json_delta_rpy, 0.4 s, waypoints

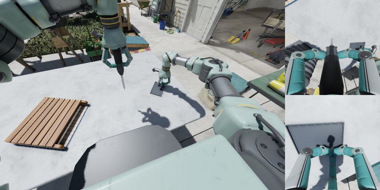R 604 -371 788, -1 0 -100, 30 -95 0, 0, tips 0 -7 133, 7 4 133, -6 4 133. L 502 -53 1103, -1 -1 -100, 97 -24 -1, 27, tips 0 21 132, 19 -15 133, -17 -10 132. Base. Head -18 50. Camera 106 -32 1357, 60 -19 -78, -31 -95 0

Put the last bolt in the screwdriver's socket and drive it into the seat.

{"right": {"position": {"x": -3.2, "y": 2.8, "z": 4.5}, "rotation": {"roll": -0.1, "pitch": -0.2, "yaw": 0.0}, "thumb": {"thumb_x": 0.0, "thumb_y": 3.3, "thumb_z": -2.4}, "index": {"index_x": -5.9, "index_y": -3.0, "index_z": -4.2}, "middle": {"middle_x": 5.0, "middle_y": -3.9, "middle_z": -4.0}}, "left": {"position": {"x": -4.7, "y": 4.5, "z": 3.7}, "rotation": {"roll": -0.1, "pitch": -0.2, "yaw": 0.0}, "grip": 0.09, "thumb": {"thumb_x": 1.0, "thumb_y": -16.2, "thumb_z": -11.9}, "index": {"index_x": -20.1, "index_y": 17.7, "index_z": -18.0}, "middle": {"middle_x": 14.9, "middle_y": 8.9, "middle_z": -10.0}}, "base": {"forward": -38.8, "left": 70.3, "turn_left": -11.1}, "head": {"pan": 0.1, "tilt": 0.0}}
